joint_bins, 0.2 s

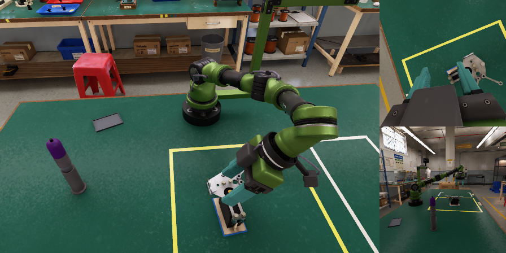R joints -33 74 -108 44 7 138 24, 528 -15 242, -9 -50 -86, -98 20 -2, 59. Camera 801 -128 683, -73 7 -68, 9 100 0

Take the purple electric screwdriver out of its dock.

153 103 147 118 125 143 113 211
